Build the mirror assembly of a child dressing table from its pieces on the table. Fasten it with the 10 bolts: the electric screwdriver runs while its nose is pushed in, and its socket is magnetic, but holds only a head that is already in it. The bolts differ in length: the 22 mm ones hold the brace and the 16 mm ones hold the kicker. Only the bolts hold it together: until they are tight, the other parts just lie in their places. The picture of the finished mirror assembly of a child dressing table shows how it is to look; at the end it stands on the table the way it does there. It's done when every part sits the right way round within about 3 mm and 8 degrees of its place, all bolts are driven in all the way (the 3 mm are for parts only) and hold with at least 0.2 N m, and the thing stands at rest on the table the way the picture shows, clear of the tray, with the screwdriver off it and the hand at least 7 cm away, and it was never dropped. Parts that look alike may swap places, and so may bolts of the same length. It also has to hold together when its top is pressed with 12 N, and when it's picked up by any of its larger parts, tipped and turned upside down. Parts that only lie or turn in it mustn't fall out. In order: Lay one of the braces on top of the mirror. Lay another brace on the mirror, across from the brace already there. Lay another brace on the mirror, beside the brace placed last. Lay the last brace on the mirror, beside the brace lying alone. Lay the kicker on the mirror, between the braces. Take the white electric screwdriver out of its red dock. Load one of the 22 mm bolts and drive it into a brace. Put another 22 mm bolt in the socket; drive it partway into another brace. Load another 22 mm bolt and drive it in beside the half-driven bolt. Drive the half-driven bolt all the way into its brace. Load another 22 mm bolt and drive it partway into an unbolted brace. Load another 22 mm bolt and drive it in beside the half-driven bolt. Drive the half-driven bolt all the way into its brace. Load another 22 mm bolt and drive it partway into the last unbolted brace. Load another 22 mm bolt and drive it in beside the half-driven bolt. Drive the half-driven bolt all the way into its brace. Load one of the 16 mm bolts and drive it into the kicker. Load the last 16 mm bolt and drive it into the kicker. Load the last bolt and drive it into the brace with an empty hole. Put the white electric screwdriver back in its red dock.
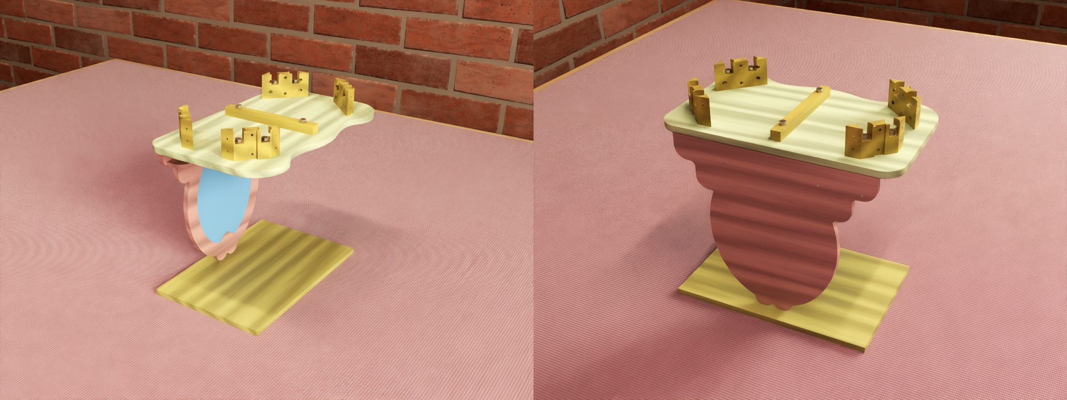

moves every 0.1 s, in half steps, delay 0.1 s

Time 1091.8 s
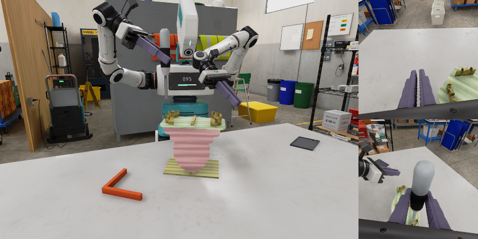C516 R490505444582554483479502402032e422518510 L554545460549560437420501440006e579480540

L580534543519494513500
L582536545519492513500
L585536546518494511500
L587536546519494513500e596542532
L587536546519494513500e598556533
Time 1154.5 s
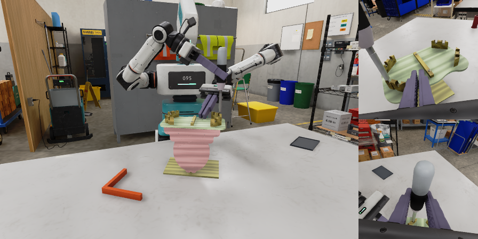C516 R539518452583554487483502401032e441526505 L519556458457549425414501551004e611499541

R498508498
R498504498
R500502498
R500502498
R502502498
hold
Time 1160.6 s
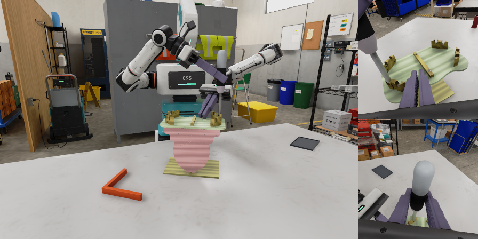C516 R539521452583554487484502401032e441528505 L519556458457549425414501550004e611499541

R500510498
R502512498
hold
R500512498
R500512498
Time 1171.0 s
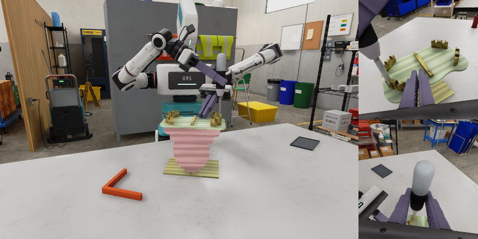C516 R538523452584553487483501401032e436527506 L519556458457549425414501550004e611499541

R502502498
R500496498
R500490498
R500484500
R500474500
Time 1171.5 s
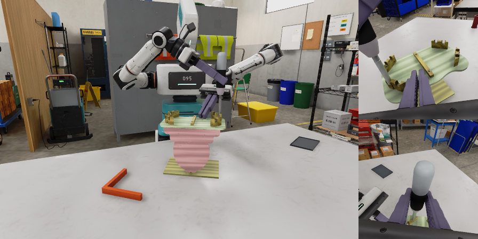C516 R539522452583554488484503401032e437525506 L519556458457549425414501551004e611499541

R498464502
R498478502
R497490505
R490498512
R484502520
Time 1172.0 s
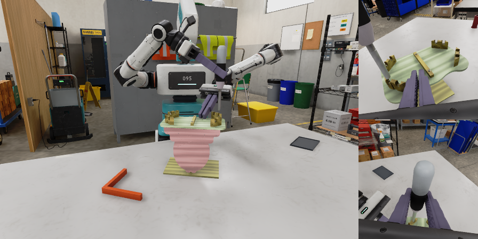C516 R538517453583554487483502401032e439522506 L519556458457549425414501551004e611499541

R485506517
R490508512
R495506507
R498504502
hold
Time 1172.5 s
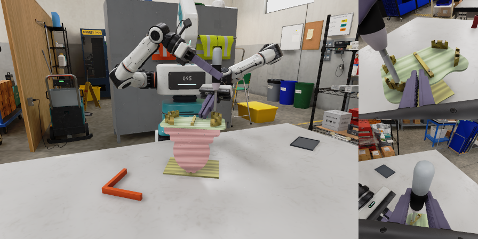C516 R535519457583554487483502401032e433524506 L519556458457549425414501551004e611499541

R500502498
hold
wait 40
R500502500
R500508502
R500512500
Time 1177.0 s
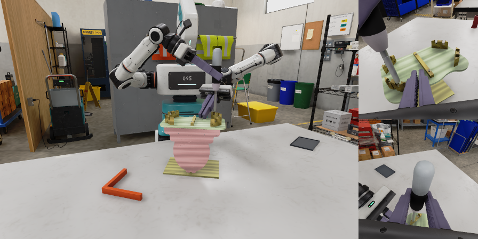C516 R535519456583554487483502401032e433525506 L519556458457549425414501551004e611499541

R500512500
R500510500
R500510500
R500512498
R500516498
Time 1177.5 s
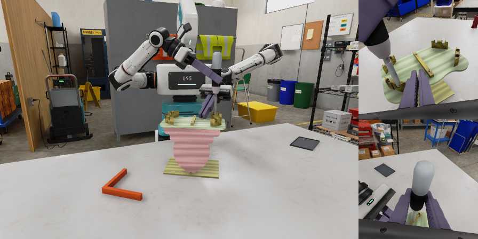C516 R535522457583554487483502401032e432527506 L519556458457549425414501551004e611499541

R500516498
hold
R500512498
R500514498
hold
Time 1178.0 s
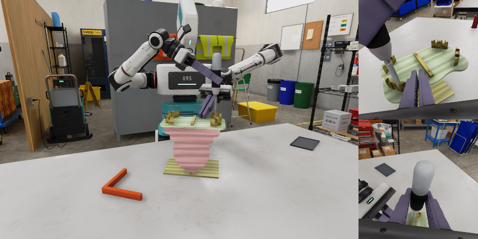C516 R535523457583554488485501401032e432528506 L519556458457549425414501551004e611499541

R502514498
L502512500
R502514498
R500514498
R500516498
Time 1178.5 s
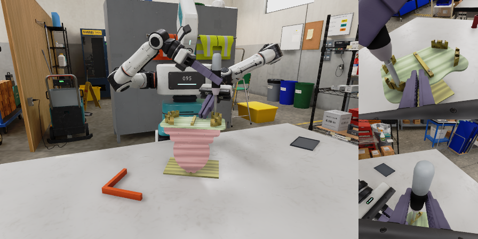C516 R535523457583554487483501401032e431528506 L519556458457549425414501551004e611499541

hold
hold
R502516498
hold
hold
hold
hold
hold
R502518498
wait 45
R502514498
R502512498
R502504498
R502498498
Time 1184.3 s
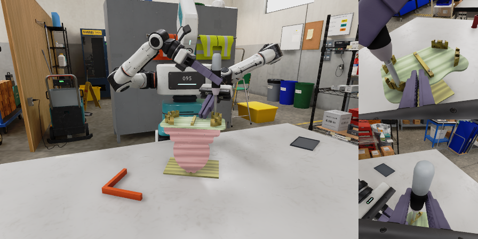C516 R535523457583553487483501401032e431528506 L519556458457549425414501551004e611499541

R500492498
R500486500
R498466500
R498446502
R502438500
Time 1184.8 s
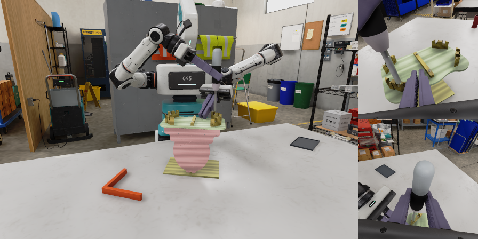C516 R535517457583554487484502401032e433525506 L519556458457549425414501551004e611499541

R501436496
R501448496
R502468498
R500486500
hold
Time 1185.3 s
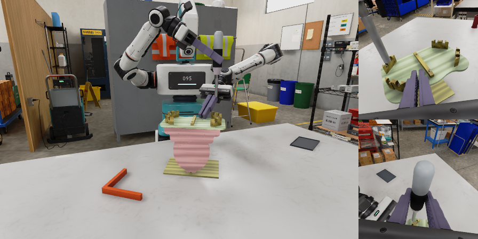C516 R536505456583554487484502401032e439515508 L519556458457549425414501551004e611499541

R500498498
hold
hold
hold
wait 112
R496500501 L500510502
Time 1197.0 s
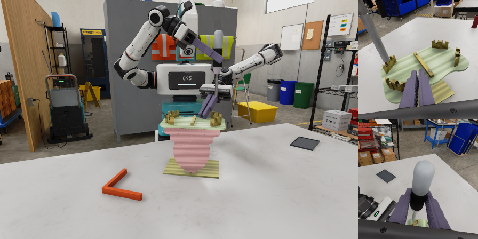C516 R536505456583554487483502401032e439514508 L519556458457549425414501551004e611499541

R490500502500504500500 L500502502504500499507
R473500509500510500500 L500484502e490470510
R456502517500516500500 L500462502
R438504527500522500500 L507444505504498497500
R427506531502528500500 L524444505509494496500e494452540
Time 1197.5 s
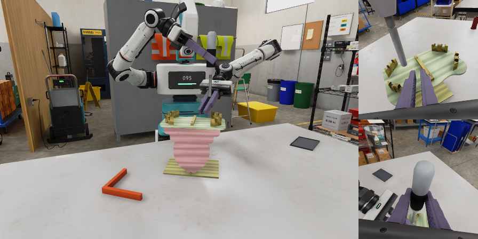C516 R528505459581554479474502404032e431516508 L519550458457551426414501550011e610494543

R419508533502530500500 L553456508517488495500e507464544
R419510534500530500500 L580472511527484491500
R419510534500530500500 L595482514533480489500
R419508533502528502500 L602486518536478489500
R432504526502524502500 L606486520536478489500
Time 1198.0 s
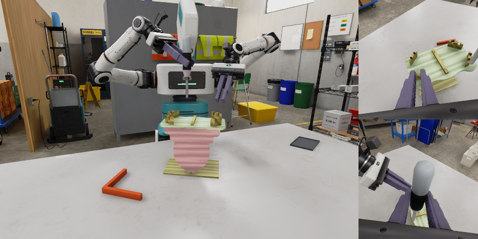C516 R506508468572554456447502415032e406519517 L538541461471569434407498538011e612485555

R449502518502520500500 L608484521536478489500
R469500510500512500500 L609488523538476486500
R485498505 L603490526538476486500
R494498501 L591490525533480489500e487490498
L575490520527484491500
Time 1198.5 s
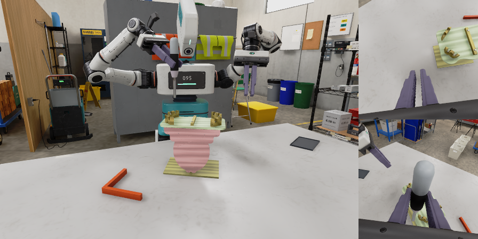C516 R496509471566555448437503423032e397519523 L566536467490590457402498517011e615486558

L549494511517488493500
L523500504509494494500e496504489
L510502500
L504500499
L502500500500498500500
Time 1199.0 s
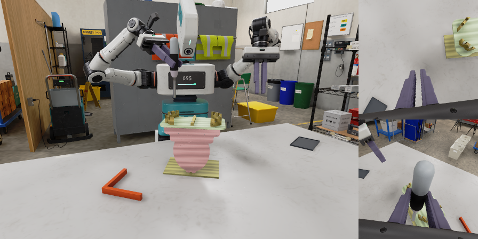C516 R496509471566555448437503423032e397519523 L575535469497594467401500511011e613485556

L500500500
hold
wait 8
B500500499
R496498501500502500500 L496500499 B500500495
R488498502500504500500 L489500494500502500500 B500500487
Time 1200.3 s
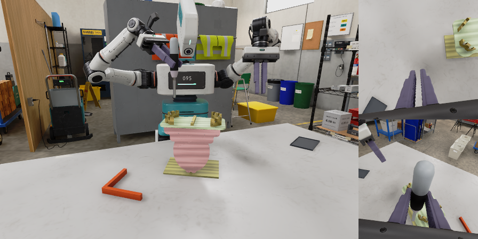C516 R496509471565555448436503423032e397519524 L575535469497594467401500510011e613485556

R478498502500506500500 L477500488500506500500 B500500479
R470498504500506500500 L469500486500508500500 B500500471
R468498504500506500500 L467498486500506500500 B500500463
R469498506500506500500 L467498488500506500500 B500500456
R469500508500506500500 L465500491498508500500 B500500450
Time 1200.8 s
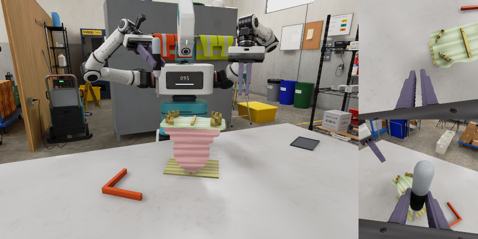C516 R476509474556555438425502434032e388520537 L553535459492595468403500526011e605485543

R473500509500506500500 L467500490498506500500 B500500443
R475498509500506500500 L470500494500506500500 B500500437
R477498509500506500500 L473500495500506500500 B500500433
R480498510500504500500 L475498497 B500500429
R484498511500504500500 L479498498498504500500 B500500425
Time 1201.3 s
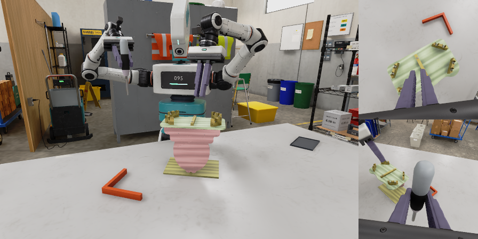C516 R441509488536555425409503459032e374521570 L510535451483594472415500553011e583485519

R486498511500504500500 L480500502 B500500422
R489498508500504500500 L484500501500504500500 B500500420
R493498507 L488500502 B500500419
R495498505 L492500502 B500500418
R497498505 B500500419
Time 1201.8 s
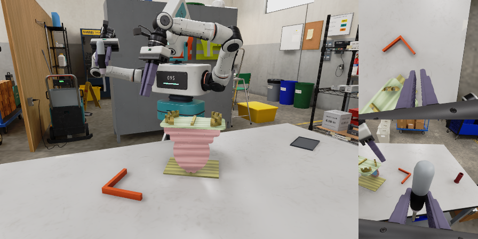C516 R407509516509555417400503491032e370521613 L461535458475595479437500578011e551485499

R500498502 B500500420
R504498497 L504500499 B500500422
R505498495 L507500496 B500500425
R505498493500498500500 L511498494500498502500 B500500429
R506498489e499494496 L513498493 B500500433
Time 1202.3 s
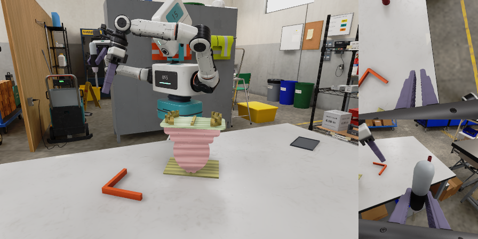C516 R387509548484555418402503521032e380521653 L421535477470594488463500593011e519485490

R507498486500496500500 L515500491500496500500 B500500438
R507498484 L518500486 B500500444
R506498480500496500500 L519500482500496500500 B500500450
R507498476498494500500 L520500480500494500500 B500500456
R507498476498494500500 L522500479500494500500 B500500463
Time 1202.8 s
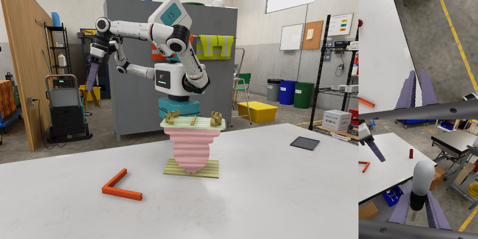C516 R379509570470555422408503538032e395520677 L400535494468594493480500598011e497485487

R507498474500494500500 L524500479500494500500 B500500471
R508498470500494500500 L526500475500494502500e527498493 B500500479
R508498468500494500500 L526500475500492500500 B500500488
R506498470500492502500 L527498474500492500500 B501500495
R507498472500492502500 L526500475500494500500 B505500499
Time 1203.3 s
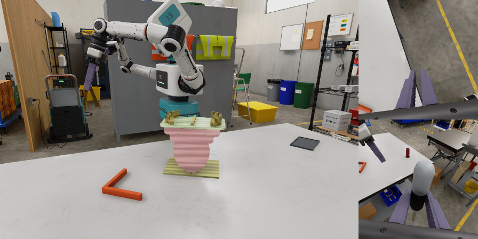C516 R379509573468555423408503540032e400520682 L398535496467594494482500598011e492485486

R505500476 L518500480500496500500 B514500500
R501500485500498500500 L510500488 B525500500
R499500494 L503502493500498498500 B535500500
B544500500
B551500500
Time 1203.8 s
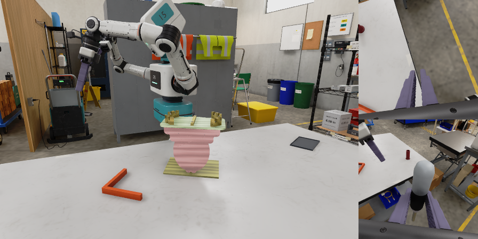C516 R368509564470555422407502537032e390519675 L390535488468594493479500598011e487486479

L498502500 B557500499
B562500499
B565500500
B566500500
R500498500 B566500500
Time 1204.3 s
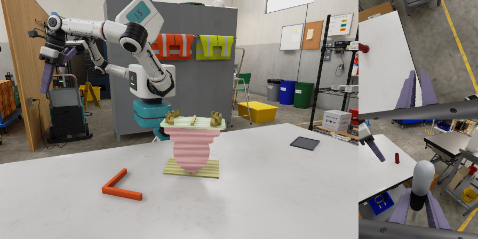C516 R337509551470555422407502537032e360519662 L359535475468594493479500598011e457485467

B565500499
B562500499
B556500500
B550500500
B542500500
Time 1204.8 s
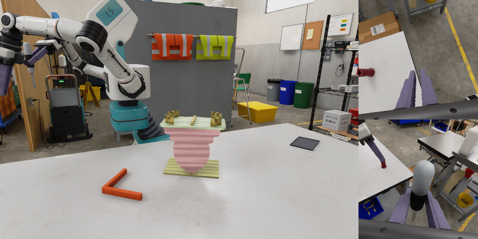C516 R306509538470555422407502537032e328519649 L327535462468594493479500598011e425485453

B534500500
R502496502498500500500 B524500500
B514500500
B505500501
R505496497 L505498497 B500500506
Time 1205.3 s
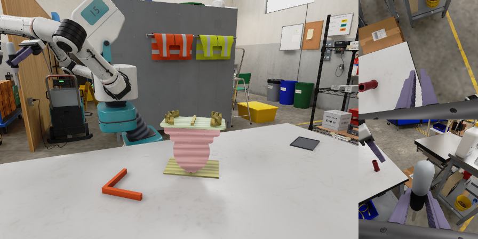C516 R292509532470555422407503537032e313519643 L314535456468595493479500598011e409485447

R505498487500496500500 L514498489500496502500 B499500516
R507500474500494500500 L524500479500494502500 B500500526
R509500465500492500500 L531502471500492500500 B501500536
R513498465500492500500 L533500471500492500500 B501500545
R516498466500492500500 L536500475500492500500 B500500553
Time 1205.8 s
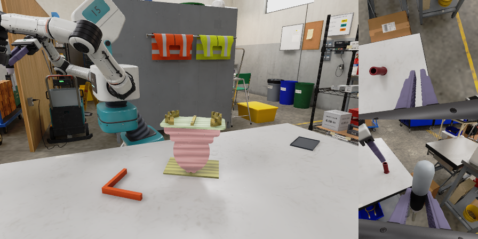C516 R298509515482555418403503524032e306519631 L330535443469594488466500594011e423486445

R516498468500492502500 L535500479500492500500 B500500560
R515498473500494502500 L531498484500494498500 B500500566
R514498477498496500500 L527500484500494498500 B500500571
R515498483498494500500 L526500489500494500500 B500500575
R514498487e502494491 L523500493500496500500 B500500577
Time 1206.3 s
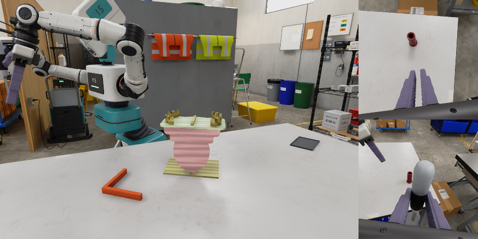C516 R319509481507555417400502493032e294518595 L372536422474594479438500579011e458489448

R510496490500498500500 L516498497500496500500 B500500579
R505496495500498500500 L510498500 B500500579
B500500577
R498498502 L498500500 B500500574
R495498505498502498500 L492500500500502498500 B500500571
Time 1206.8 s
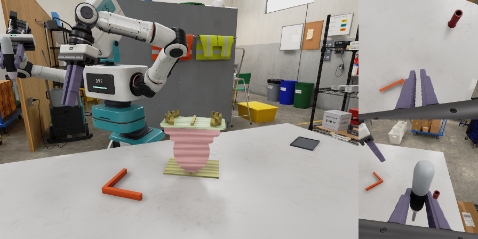C516 R351509453533555424408502461032e291517554 L420535415481594472417500555011e494490466

R489498508 L486500501 B500500566
R484498509500504500500 L480498500500504500500 B500500560
R480498510500506500500 L475498497500506500500 B500500552
R476498511500506500500 L471500496500506500500e478486492 B500500544
R470498512500506500500 L464500495500506500500 B500500535
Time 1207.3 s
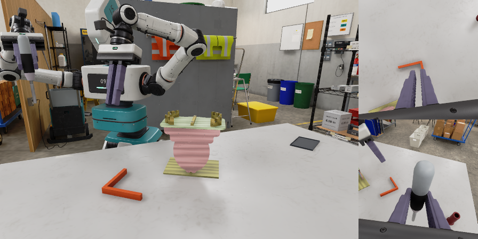C516 R374509442548555431417502444032e295518526 L449535418487594469407500538011e512489486

R468498515500506500500 L462500493500506500500 B500500526
R466500513500508500500 L460500492500508500500 B500500516
R464498513500508500500 L457500490500510500500 B500500507
R464498513500508500500 L458498492500508500500
R472498512500506500500 L466500494500506500500
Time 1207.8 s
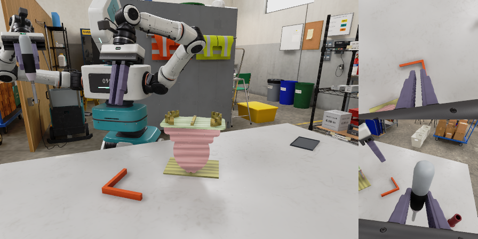C516 R373509443548555431417502444032e294519521 L448535418487594469408500538011e512486490

R485498507500504500500 L479500496
R495498503 L491500498500502500500
hold
hold
hold
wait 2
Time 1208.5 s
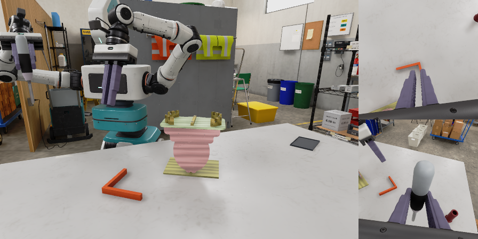C516 R370509444546555430416502446032e292519524 L444535417487594470409500541011e508486488

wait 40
R498500498
R495502493
R485508476
R475514458
R464524440
R455532429
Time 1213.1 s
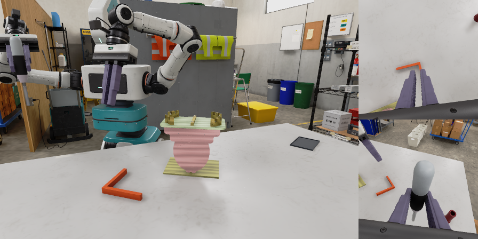C516 R367511439546555430416503446032e292521523 L444535417487594470409500540011e508486488

R453536426
R455534425
R455532425
R455528425
R455530427
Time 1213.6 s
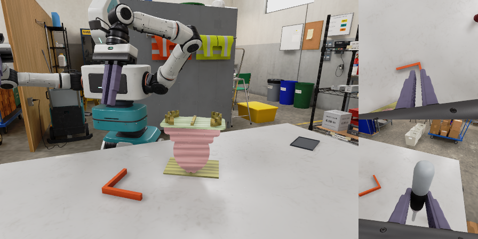C516 R355521418547555431416503446032e295527518 L444535417487594470409500540011e508486488

R457532427
R456532425
R457530427
R460532434
R467536445
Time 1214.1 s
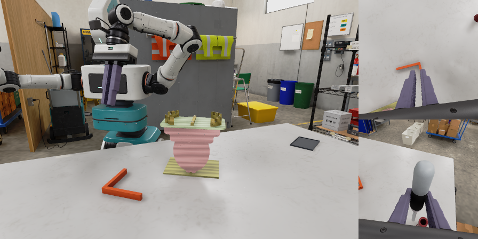C516 R342530397547555431416503446032e303529509 L444535417487594470409500540011e508486488

R479538465
R491538484
R497532495
R500526500
R502514502
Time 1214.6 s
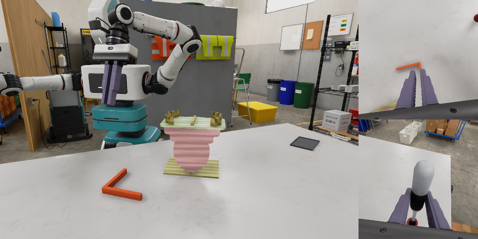C516 R337541389546554430416502446032e307533505 L444535417487594470409500540011e508486488

R503506504
hold
hold
hold
hold
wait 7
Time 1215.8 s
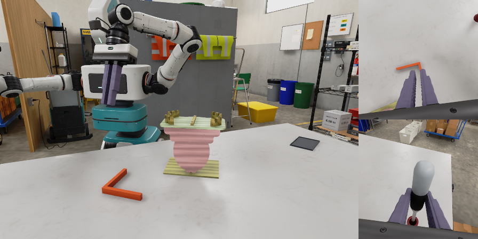C516 R337543389546554430416502446032e306534506 L444535417487594470409500540011e508486488

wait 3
R500500502
R500504502
R500512502
R498520502
R498532502498500498500
R498540502
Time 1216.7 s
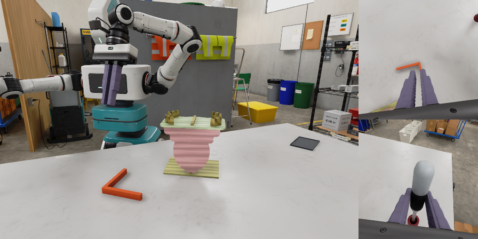C516 R337547389546554430416502446032e305536507 L444535417487594470409500540011e508486488

R500544500
R500544500
R500546500
R500544500
R500530500
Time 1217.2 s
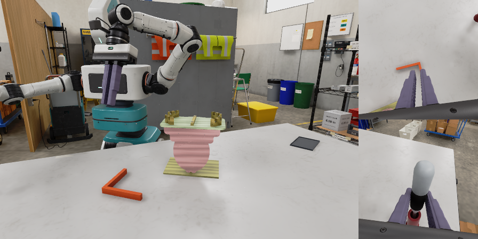C516 R337560389546553429416502446032e303543509 L444535417487594470409500540011e508486488

R500516500
R500504500
hold
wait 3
R500498502
R500502502
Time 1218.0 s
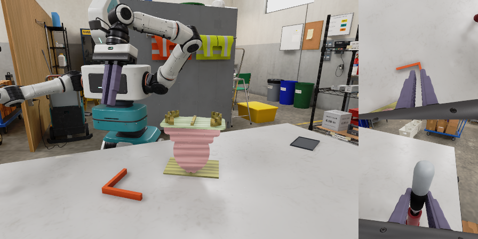C516 R337564389546554429416502446032e303546509 L444535417487594470409500540011e508486488

R498508500
R500510500
R500508502
R502506502
R500508502
